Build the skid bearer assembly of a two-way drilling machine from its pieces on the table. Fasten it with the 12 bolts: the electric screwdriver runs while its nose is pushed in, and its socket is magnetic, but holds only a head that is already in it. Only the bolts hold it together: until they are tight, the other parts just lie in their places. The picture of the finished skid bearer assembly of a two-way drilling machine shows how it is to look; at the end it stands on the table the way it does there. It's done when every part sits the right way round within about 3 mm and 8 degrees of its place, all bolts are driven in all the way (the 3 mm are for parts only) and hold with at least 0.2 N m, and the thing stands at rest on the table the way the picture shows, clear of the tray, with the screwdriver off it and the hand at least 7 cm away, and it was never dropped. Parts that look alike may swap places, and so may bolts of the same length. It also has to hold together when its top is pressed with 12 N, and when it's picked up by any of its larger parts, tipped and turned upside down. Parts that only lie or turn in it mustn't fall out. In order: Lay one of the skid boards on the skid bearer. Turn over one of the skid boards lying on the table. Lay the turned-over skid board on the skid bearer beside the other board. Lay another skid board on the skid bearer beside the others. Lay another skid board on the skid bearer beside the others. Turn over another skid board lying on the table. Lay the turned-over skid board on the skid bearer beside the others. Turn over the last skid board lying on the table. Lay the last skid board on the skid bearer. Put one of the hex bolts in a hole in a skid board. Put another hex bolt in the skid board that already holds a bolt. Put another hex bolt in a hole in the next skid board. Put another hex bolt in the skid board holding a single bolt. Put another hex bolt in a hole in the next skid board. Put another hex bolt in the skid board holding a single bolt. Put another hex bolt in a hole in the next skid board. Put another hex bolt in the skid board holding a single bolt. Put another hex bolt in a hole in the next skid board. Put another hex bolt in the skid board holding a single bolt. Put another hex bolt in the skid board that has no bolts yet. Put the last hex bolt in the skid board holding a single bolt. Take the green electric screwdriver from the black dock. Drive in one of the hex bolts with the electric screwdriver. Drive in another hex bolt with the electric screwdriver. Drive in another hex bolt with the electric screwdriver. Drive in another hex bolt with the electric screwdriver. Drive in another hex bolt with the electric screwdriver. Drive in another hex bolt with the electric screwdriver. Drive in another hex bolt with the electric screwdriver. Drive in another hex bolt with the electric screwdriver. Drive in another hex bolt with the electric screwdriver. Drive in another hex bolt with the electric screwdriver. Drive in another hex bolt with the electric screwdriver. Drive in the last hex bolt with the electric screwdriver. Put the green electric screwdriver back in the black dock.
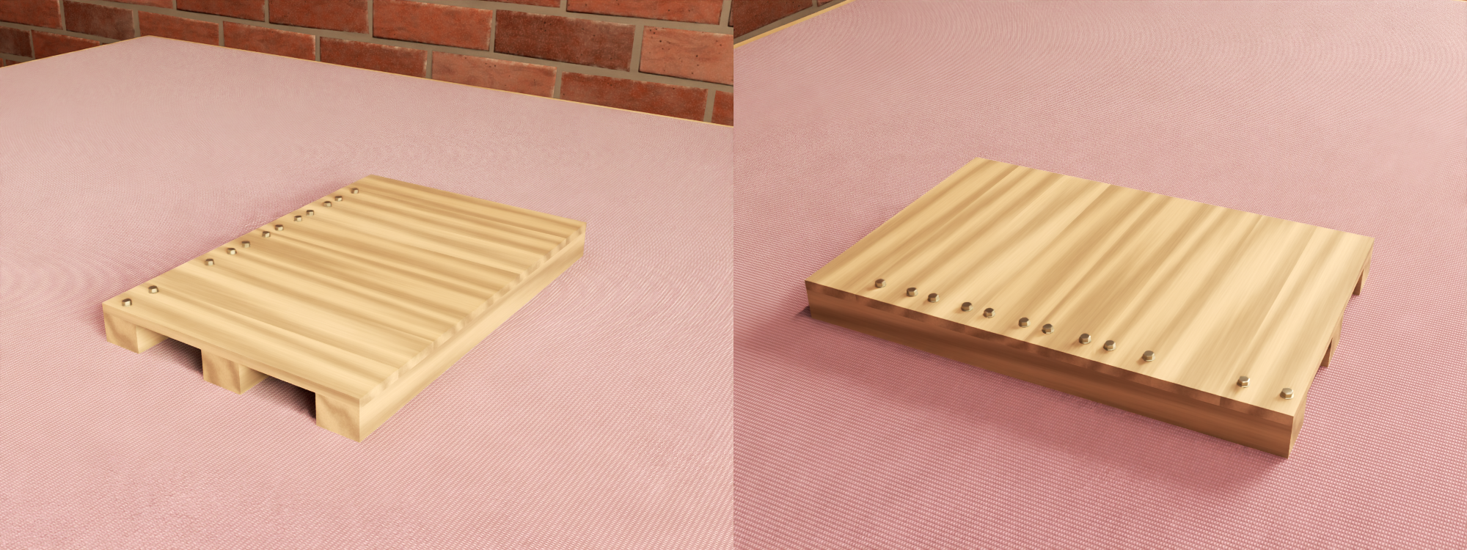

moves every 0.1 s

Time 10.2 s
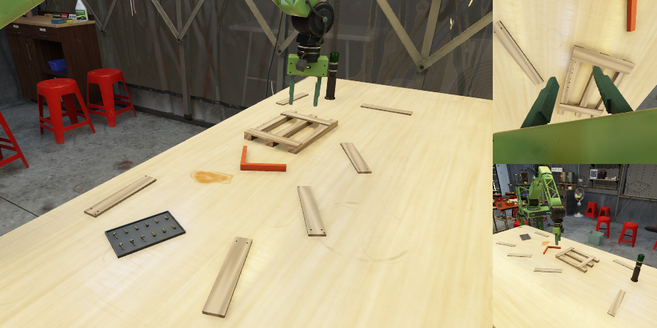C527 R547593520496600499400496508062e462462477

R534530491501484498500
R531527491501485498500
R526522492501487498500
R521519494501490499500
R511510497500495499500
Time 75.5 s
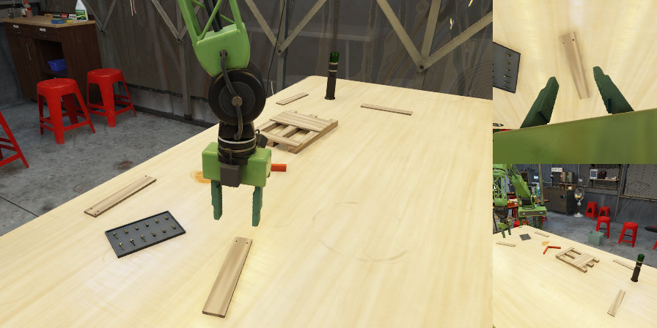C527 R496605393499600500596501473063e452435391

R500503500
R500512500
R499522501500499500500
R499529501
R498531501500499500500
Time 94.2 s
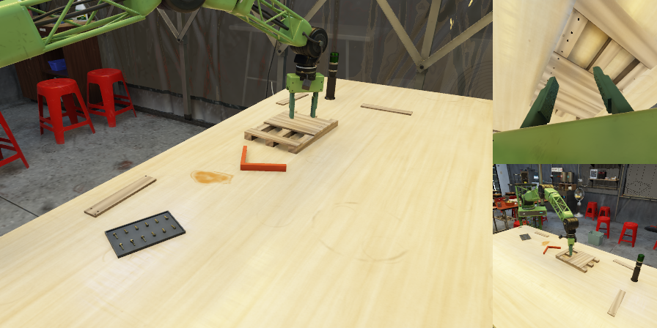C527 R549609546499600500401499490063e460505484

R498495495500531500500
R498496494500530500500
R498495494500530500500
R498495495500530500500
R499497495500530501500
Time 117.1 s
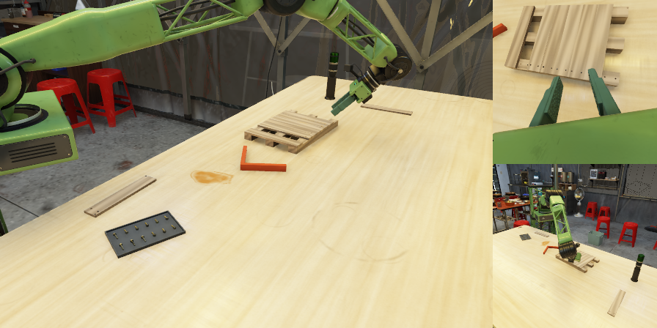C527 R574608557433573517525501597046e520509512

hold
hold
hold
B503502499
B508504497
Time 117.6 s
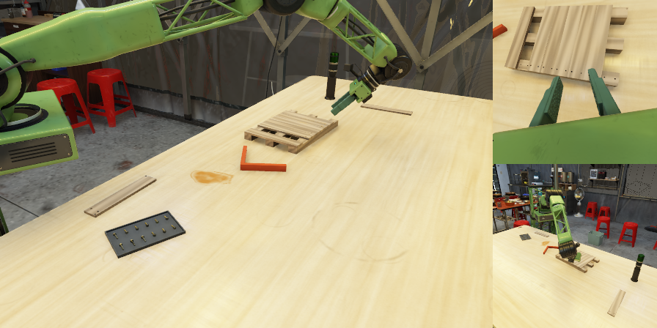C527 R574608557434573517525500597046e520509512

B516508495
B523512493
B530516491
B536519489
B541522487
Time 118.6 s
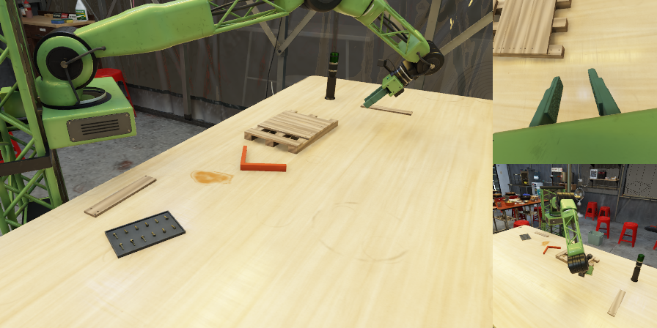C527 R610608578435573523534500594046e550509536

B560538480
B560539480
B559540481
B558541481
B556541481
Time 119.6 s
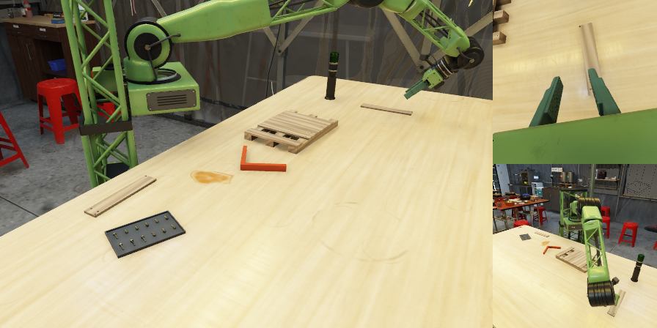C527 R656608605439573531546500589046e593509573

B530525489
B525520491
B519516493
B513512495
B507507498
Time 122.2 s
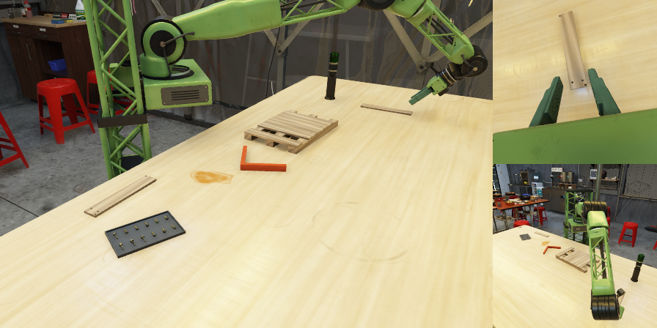C527 R664617610441573535551500586046e604512580

R498521500
R500512500
R500506500
hold
hold
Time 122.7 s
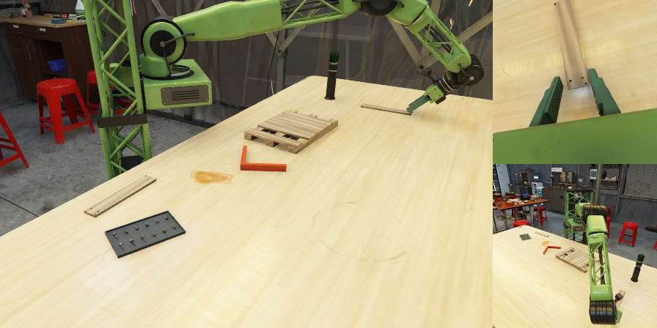C527 R664624610441573535552500585046e604516580

hold
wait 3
R500502500
R501504500
R501505500
R500504500
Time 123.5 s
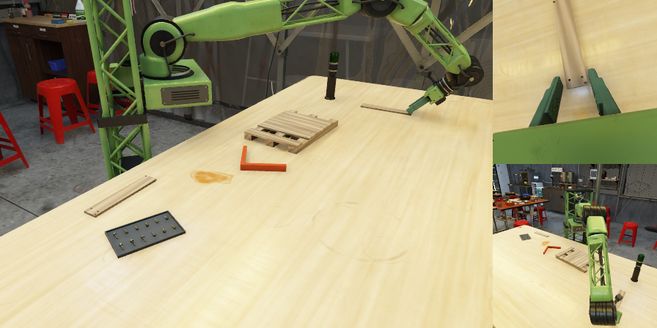C527 R664625610441573535552500585046e605517580

R500503500
R500503500
R500504500
R500504500
R501504500
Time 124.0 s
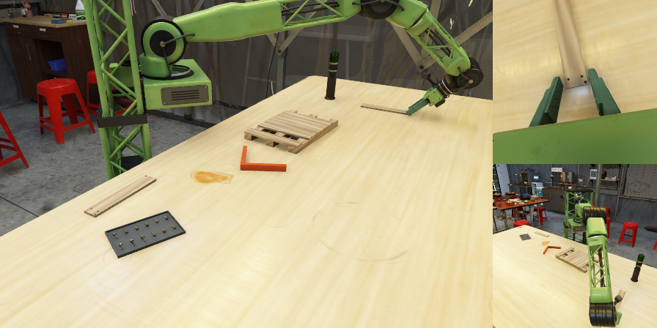C527 R664627610441573535552500585046e605518580

R500500500
hold
hold
hold
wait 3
R500500500500500500489
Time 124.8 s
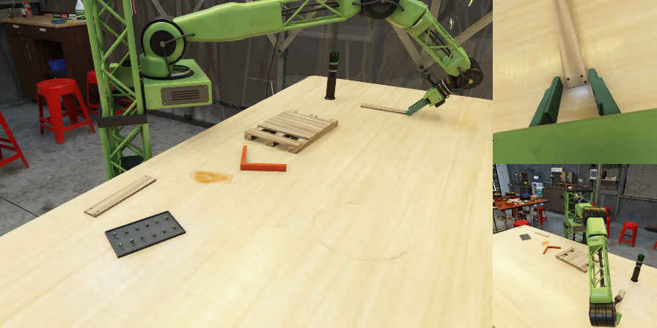C527 R664627610441573535552500585046e605518580

hold
hold
hold
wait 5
R500499500
R500490501500500499500
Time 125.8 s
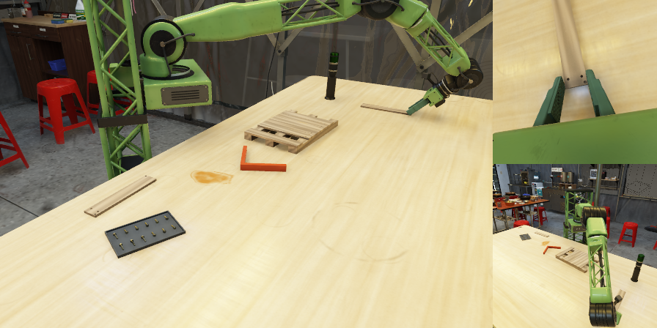C527 R664627610441573535552500585038e605518580

R499477501499500498500
R499467500495501493500
R500466500492503487500
R500465500490503484500
R501465500489503484500
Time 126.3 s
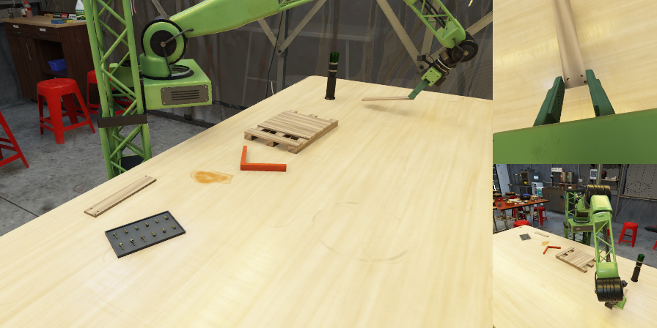C527 R664612611455585529555500584038e598493583

R502468500489504484500
R501470500489505484500
R501474500488506485500
R502477500488507486500
R502479500488507487500
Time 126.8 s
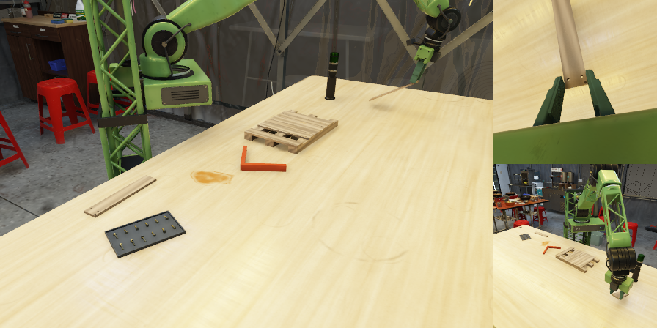C527 R665596611486598511564501577038e585465589

R502479500488507487500
R501479500488507486500
R501480500487507487500
R501483499486507489500
R501488498484506491500
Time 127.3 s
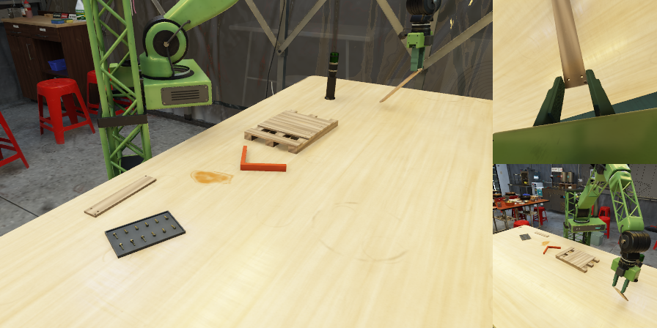C527 R666586610508599487574503567038e574451597

R500490498483505491500
R501490498483505490500
R502489498484505488500
R502489499485504487500
R501490500486503486500
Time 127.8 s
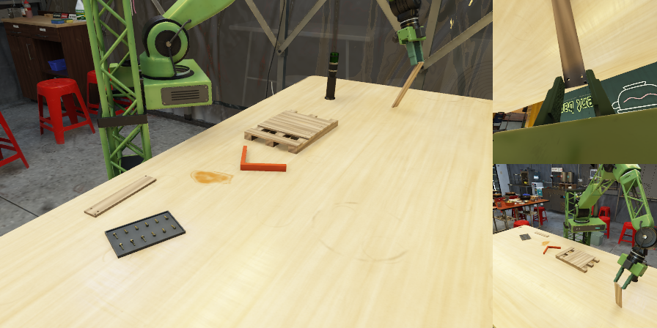C527 R666580609525587459580505560038e569448608

R501493500487502485500
R502495499486502485500
R502497499484502487500
R501499499483502488500
R501500500483502488500
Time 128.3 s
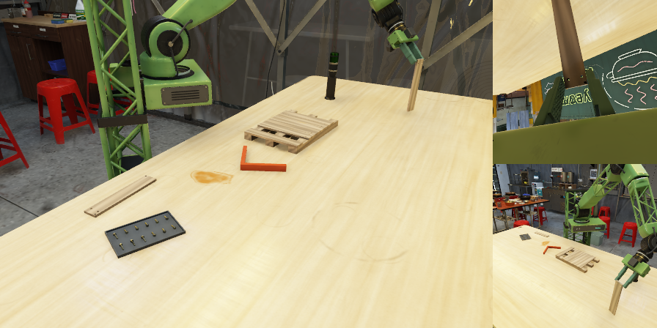C527 R667578609543565437582500557038e567450618

R500500500483502488500
R500501501483502489500
R493509509488501492500
R486520519
R480523528498500499500
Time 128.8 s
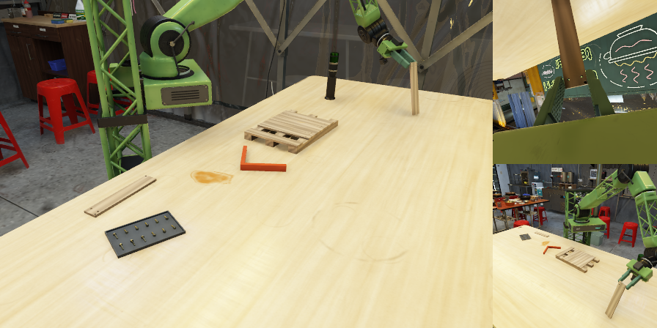C527 R663583615550545426583500556038e569461630

R478521532
R477522534501501501500
R478524532503501503500
R480525529508500506500
R482525526513500509500
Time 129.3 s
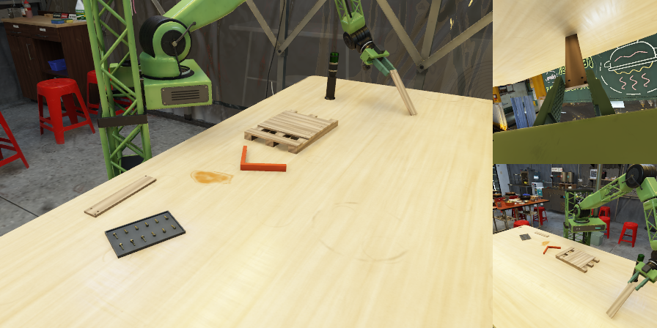C527 R651595632547553429583501555038e566466643

R485522522516500511500
R487521519517500512500
R489519516518500512500
R490519514518500512500
R491519513517500512500
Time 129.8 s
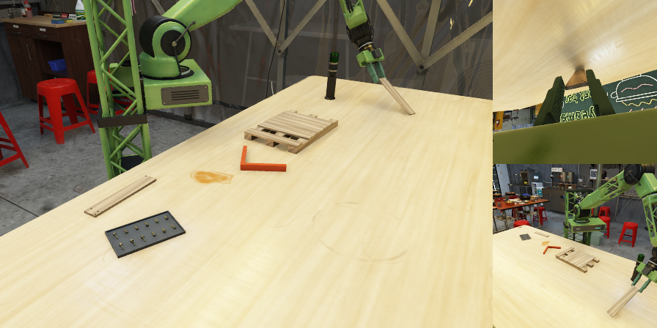C527 R645606642533580449583501555038e564462640

R492519512517500512500
R493519511517500512500
R494519509517500511500
R494519510517500511500
R494519509518500512500
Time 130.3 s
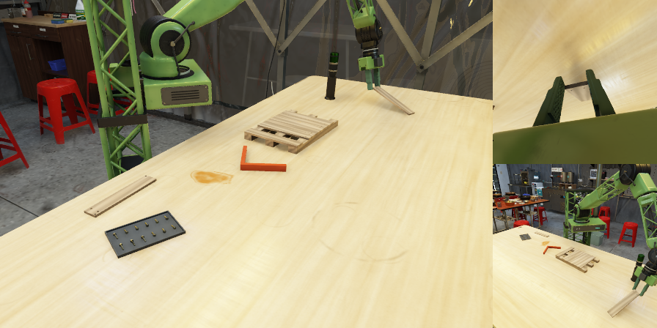C527 R641616648515596476583501555039e569463633

R495520507517500512500
R497521506517500511500
R498521506514500509500
R499519504509500506500
R499513502505500503500
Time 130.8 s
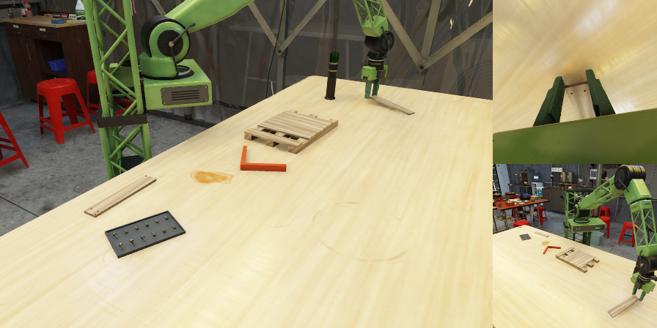C527 R639627651500600498583501555038e576469626

hold
hold
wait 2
R500501500
R500503500
R500505500
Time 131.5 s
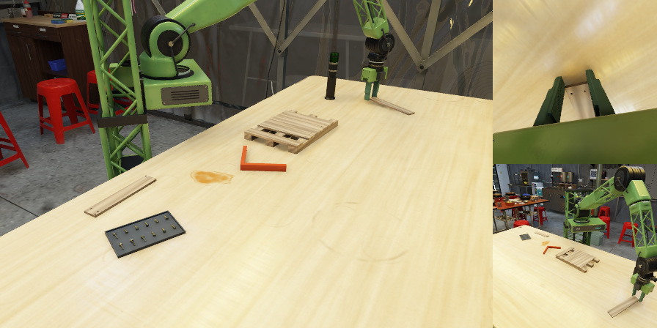C527 R639628651499600500583501555038e577471625

R500504500
R500503500
R500503500
R500504500
R500504500
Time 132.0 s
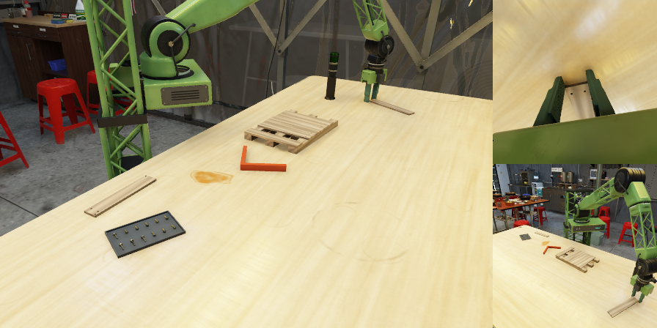C527 R639630651499600500583501555038e578472625

R500500500
hold
hold
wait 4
R500500500500500500514
R500500500500500500506
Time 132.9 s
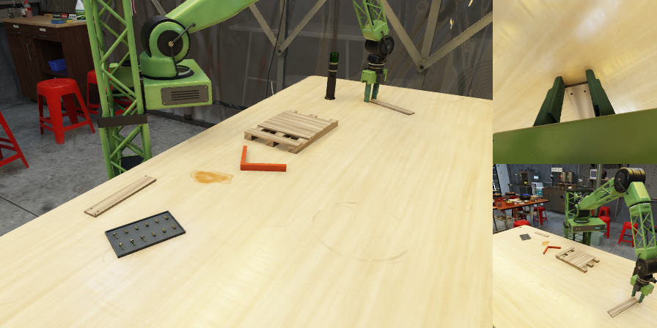C527 R639630651499600500583501555038e578472625

hold
hold
R501498499500500500519
R504492495
R508489488
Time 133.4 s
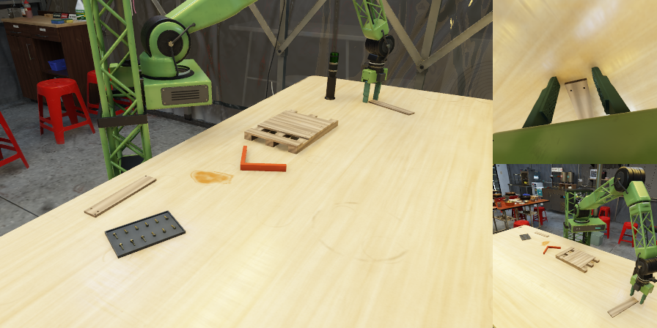C527 R640628650500600500583500555064e578471624

R513492480
R516497475
R516499476
R513499481
R510499485
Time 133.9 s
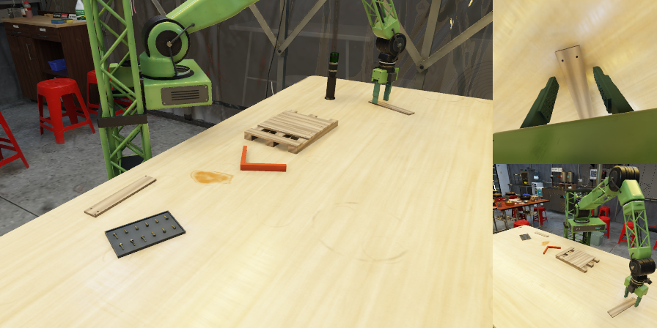C527 R646626640499600500583501555063e581471616

R506500490
R503500495
hold
hold
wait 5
R500503500
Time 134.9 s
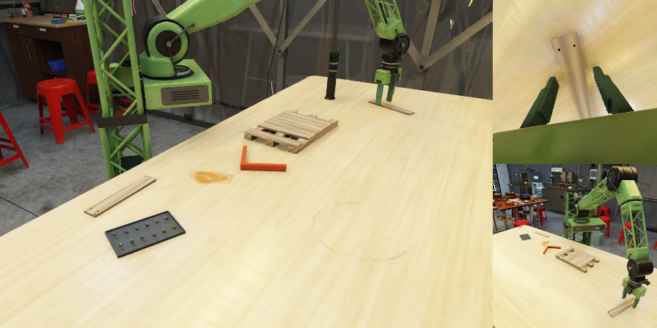C527 R649626636500600500583500555063e582471614

R500505501
R500506501
R500505500
R500498500
R500496500
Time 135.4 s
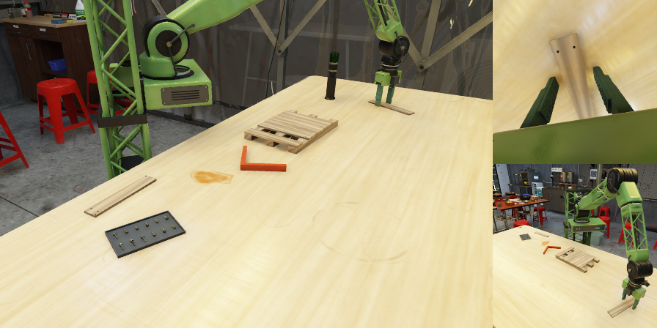C527 R649628636499600500583501555063e582472614

hold
hold
hold
hold
hold
hold
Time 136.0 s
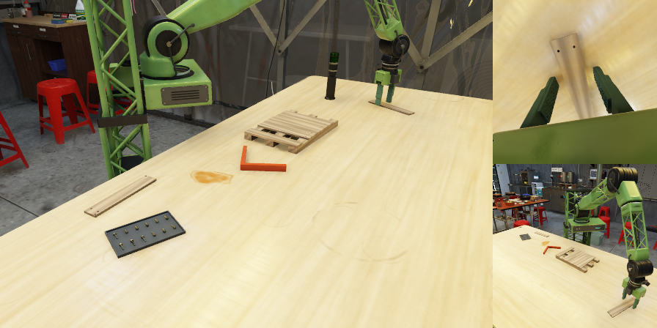C527 R649627636499600500583500555063e582472614

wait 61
R500501500
R500503500
R500504500
R500504500
R499503500
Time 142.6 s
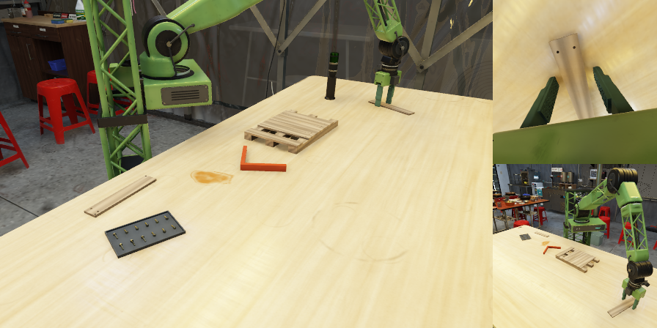C527 R649628636499600500583500555063e582473614

R499503500
R500504500
R501504500
R500500500
hold
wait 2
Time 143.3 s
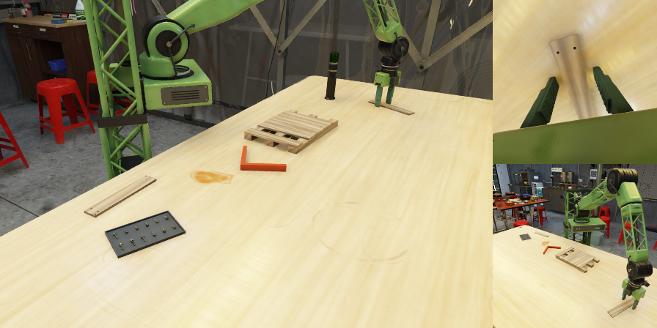C527 R648629636500600500583500555063e583473615

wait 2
R500500500500500500460
R500500500500500500460
R500500500500500500460
R500500500500500500460
R500500500500500500462
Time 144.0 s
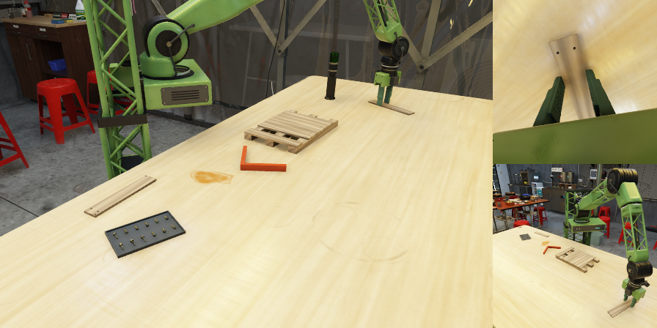C527 R648629637500600500583500555038e583473615

hold
hold
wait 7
R500495500
R499484499
R498475497500495500500
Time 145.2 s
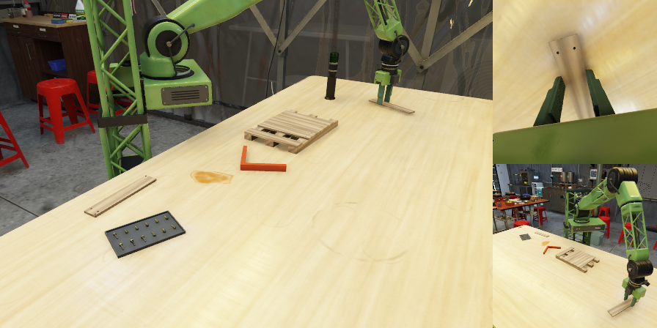C527 R648626636500600500583500555038e582471614

R496475495500484500500
R494482493500475500500
R493485491500471499500
R492487490499469499500
R491489490499469500500
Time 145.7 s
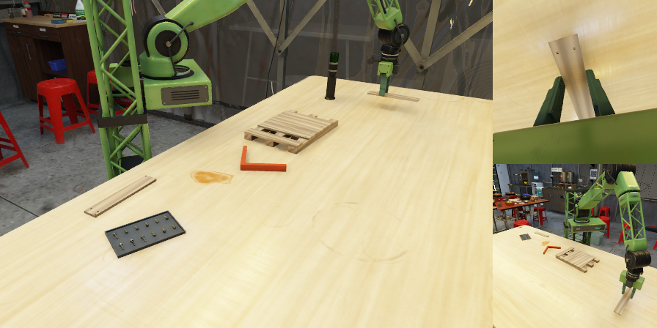C527 R645616632501600500551499586038e577461611

R491492491500469500500
R492494491500469500500
R492496492499469500500
R492497492499469500500
R492498491500469500500
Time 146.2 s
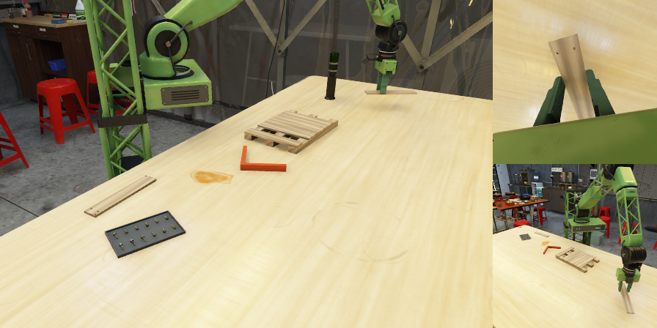C527 R641613627501600500496500600038e575456608

R492499490500469501500
R492499490499469500500
R491499491499468500500
R491499491500468500500
R492499491500469501500
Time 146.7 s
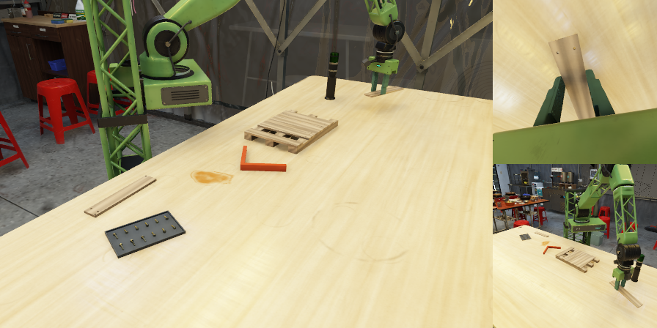C527 R637612622500600501441500580038e573453605

R491498491500469500500
R491498491499469500500
R491498490499469500500
R491500490500469501500
R492499490500469500500
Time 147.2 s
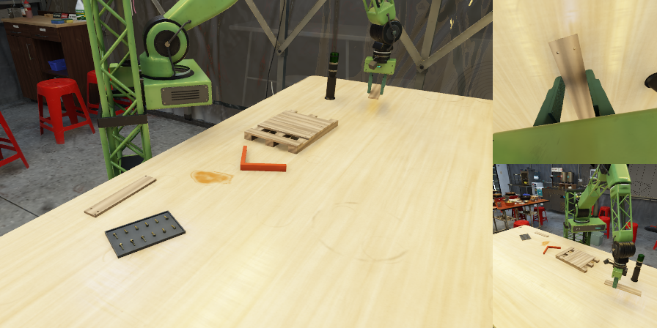C527 R632612618499600501406499534038e572450602

R492498490500469500500
R491498491500469500500
R492497490500469500500
R491497490500468500500
R491496490500468500500
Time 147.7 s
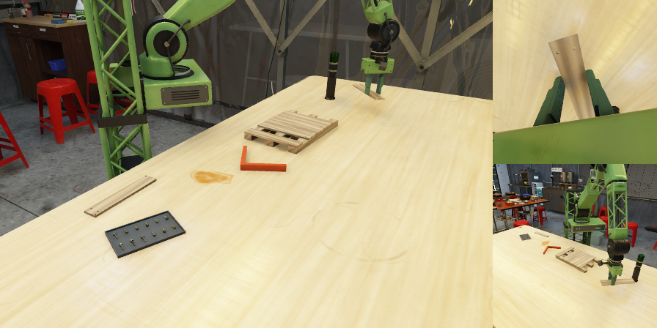C527 R628610613499600501403499476038e571447599

R492496491500469500500
R491496491500469500500
R493496492500474500500
R496497495500486500500
hold
